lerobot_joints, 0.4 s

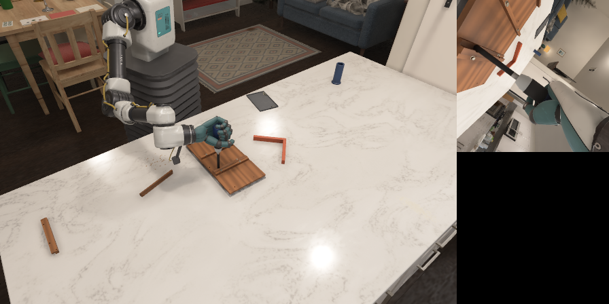R joints 34 38 81 104 -64 -151, 651 -311 177, 96 25 -11, -26 96 -8, 0, tips 35 61 104, 19 35 71, 5 34 70, -9 31 65, -24 37 54. Torso joints 276. Base. Camera 1074 -971 832, -42 61 -67, 83 56 -1
{"j1.pos": 33.9, "j2.pos": 37.9, "j3.pos": 81.2, "j4.pos": 104.4, "j5.pos": -63.8, "j6.pos": -151.3, "grip.pos": 0, "thumb_x.pos": 35.2, "thumb_y.pos": 61.2, "thumb_z.pos": 103.8, "index_x.pos": 19.5, "index_y.pos": 35.2, "index_z.pos": 71.0, "middle_x.pos": 5.3, "middle_y.pos": 34.1, "middle_z.pos": 70.2, "ring_x.pos": -9.0, "ring_y.pos": 30.7, "ring_z.pos": 65.4, "little_x.pos": -23.8, "little_y.pos": 37.1, "little_z.pos": 54.3, "t1.pos": 276.1, "forward.pos": 0.0, "left.pos": 0.0, "turn_left.pos": 0.0}

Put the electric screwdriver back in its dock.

{"j1.pos": 31.2, "j2.pos": 33.3, "j3.pos": 92.3, "j4.pos": 86.8, "j5.pos": -64.6, "j6.pos": -147.3, "grip.pos": 0, "thumb_x.pos": 34.5, "thumb_y.pos": 63.4, "thumb_z.pos": 103.1, "index_x.pos": 21.5, "index_y.pos": 44.2, "index_z.pos": 57.1, "middle_x.pos": 6.3, "middle_y.pos": 44.2, "middle_z.pos": 58.2, "ring_x.pos": -9.4, "ring_y.pos": 40.8, "ring_z.pos": 51.7, "little_x.pos": -20.7, "little_y.pos": 37.2, "little_z.pos": 55.4, "t1.pos": 276.0, "forward.pos": 0.0, "left.pos": 0.0, "turn_left.pos": 0.0}
